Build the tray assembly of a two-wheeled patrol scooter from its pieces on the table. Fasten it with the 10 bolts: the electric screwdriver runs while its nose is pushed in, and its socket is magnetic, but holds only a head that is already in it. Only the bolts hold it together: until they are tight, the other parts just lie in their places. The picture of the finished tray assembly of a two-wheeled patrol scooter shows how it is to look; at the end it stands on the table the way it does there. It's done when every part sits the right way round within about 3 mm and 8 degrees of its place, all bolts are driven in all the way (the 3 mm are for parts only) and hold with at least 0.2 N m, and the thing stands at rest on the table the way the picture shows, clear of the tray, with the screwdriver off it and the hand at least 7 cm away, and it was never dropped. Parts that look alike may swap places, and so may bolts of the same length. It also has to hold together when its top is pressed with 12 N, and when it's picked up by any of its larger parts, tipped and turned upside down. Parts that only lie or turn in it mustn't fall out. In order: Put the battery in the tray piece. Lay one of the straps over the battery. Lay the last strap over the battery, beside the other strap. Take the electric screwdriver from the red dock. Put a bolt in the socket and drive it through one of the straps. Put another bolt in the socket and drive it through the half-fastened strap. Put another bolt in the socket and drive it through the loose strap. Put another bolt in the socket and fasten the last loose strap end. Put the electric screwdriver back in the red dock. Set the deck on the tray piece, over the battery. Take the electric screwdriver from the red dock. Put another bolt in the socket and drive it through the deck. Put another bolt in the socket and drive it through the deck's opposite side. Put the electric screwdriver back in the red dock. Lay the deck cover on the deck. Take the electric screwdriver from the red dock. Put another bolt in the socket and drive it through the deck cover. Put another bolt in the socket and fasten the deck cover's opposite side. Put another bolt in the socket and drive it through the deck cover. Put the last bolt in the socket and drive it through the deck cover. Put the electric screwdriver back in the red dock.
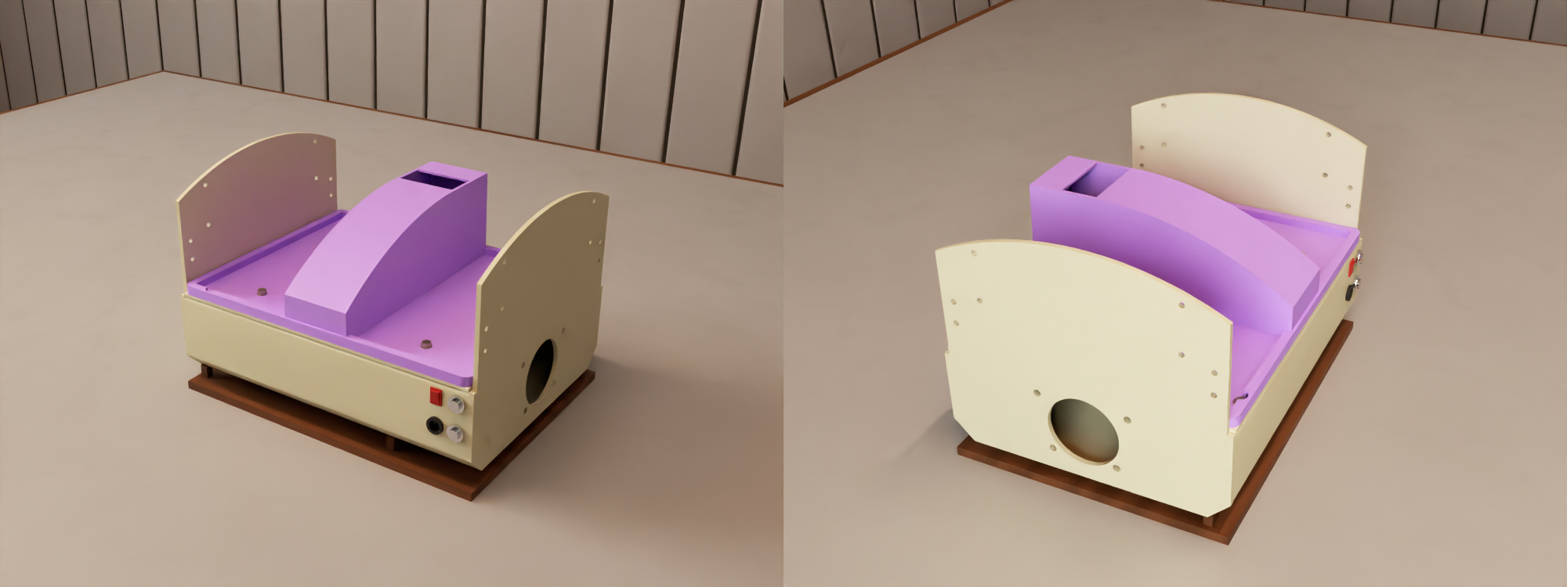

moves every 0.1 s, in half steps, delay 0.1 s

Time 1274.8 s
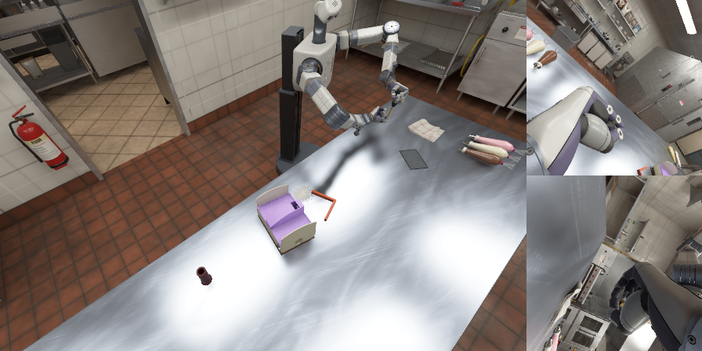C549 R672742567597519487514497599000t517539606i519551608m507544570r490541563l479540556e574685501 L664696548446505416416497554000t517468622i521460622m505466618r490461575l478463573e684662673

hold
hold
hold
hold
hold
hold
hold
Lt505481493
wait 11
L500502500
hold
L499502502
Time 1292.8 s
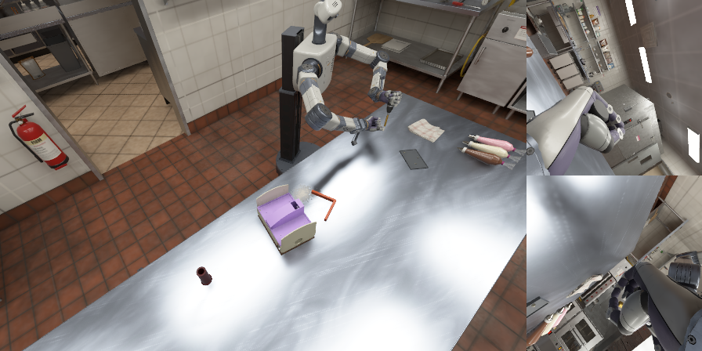C549 R659742544598510483512541591000t518538607i519551608m507544570r490541563l479540556e551680496 L658693548455458421411511544000t517468622i521460622m505466618r490461575l478463573e680705672

hold
Rt500502499
hold
hold
L498498499
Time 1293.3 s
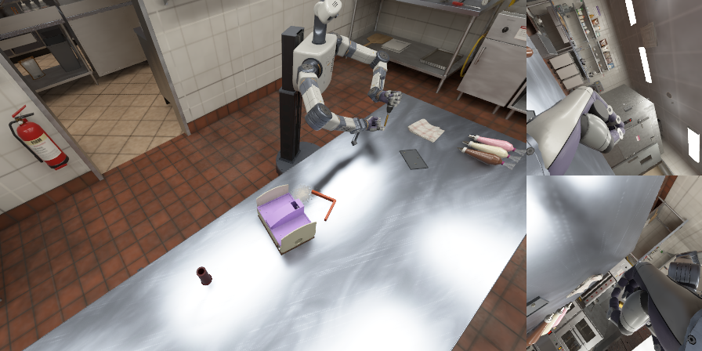C549 R659742544598510483512541591000t517538607i519551608m507544570r490541563l479540556e551680496 L658693548455458421411511544000t517468622i521460622m505466618r490461575l478463573e680705672

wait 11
Lt505482494
hold
hold
hold
Rt501502499
hold
Lt506481493
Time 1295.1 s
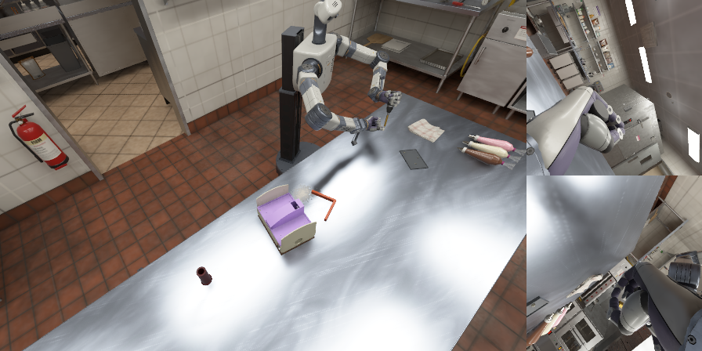C549 R659742544598510483512541591000t517538607i519551608m507544570r490541563l479540556e551680496 L658693548455458421411511544000t517468622i521460622m505466618r490461575l478463573e680705672

hold
hold
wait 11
L500500500
L496502498e500496496
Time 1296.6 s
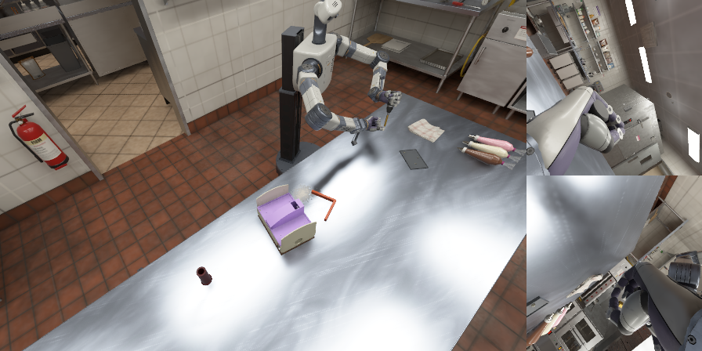C549 R659742544598510483512541591000t518538607i519551608m507544570r490541563l479540556e551680496 L658693548455458421411511544000t517468622i521460622m505466618r490461575l478463573e680705672

L496504498
L496502498
hold
L498500499
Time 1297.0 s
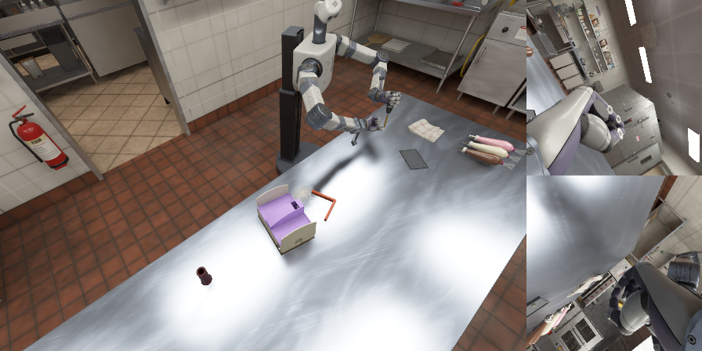C549 R659742544598510483512541591000t518538607i519551608m507544570r490541563l479540556e551680496 L657694548455458421411512544000t517468622i521460622m505466618r490461575l478463573e679705671

hold
L498502499
hold
L500500500
L500500500
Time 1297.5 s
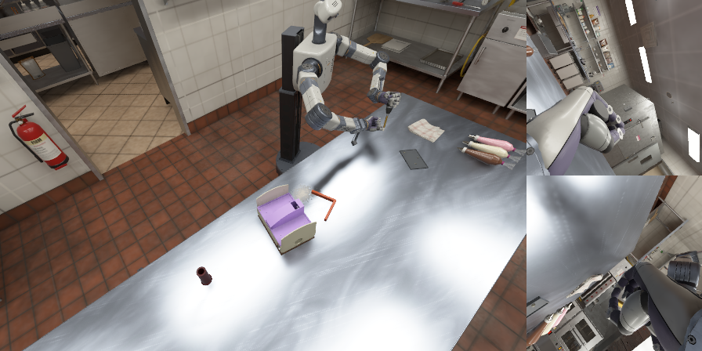C549 R659742544598510483512541591000t518538607i519551608m507544570r490541563l479540556e551680496 L657694548455458421411512544000t517468622i521460622m505466618r490461575l478463573e679705671

hold
L500500500
L501500498
hold
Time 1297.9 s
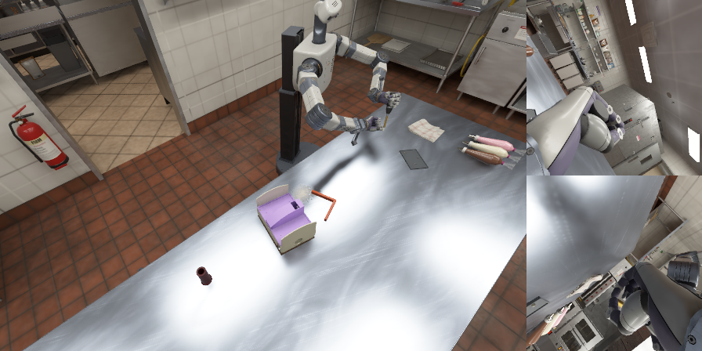C549 R659742544598510483512541591000t518538607i519551608m507544570r490541563l479540556e551680496 L657694548455458421411511544000t517468622i521460622m505466618r490461575l478463573e679705671

hold
L500500500
hold
L498502499
